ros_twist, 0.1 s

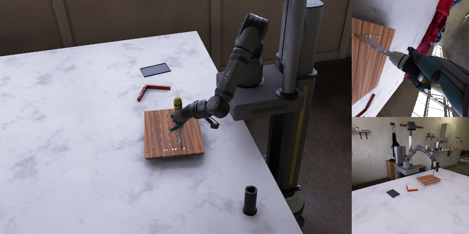R 419 235 937, 13 -89 -44, 98 18 -9, 0, tips 57 80 65, 18 26 64, 4 24 52. Base. Camera 575 1418 1802, -10 -80 -59, -98 18 -6

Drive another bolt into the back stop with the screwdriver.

twist: {linear: {x: 0.000, y: 0.000, z: -0.020}, angular: {x: 0.00, y: 0.00, z: 0.00}}
gripper: {position: 0.000}
thumb: {thumb_x: 0.000, thumb_y: 0.000, thumb_z: 0.000}
index: {index_x: 0.000, index_y: 0.000, index_z: 0.000}
middle: {middle_x: 0.000, middle_y: 0.000, middle_z: 0.000}
cmd_vel: {linear: {x: 0.000, y: 0.000}, angular: {z: 0.00}}
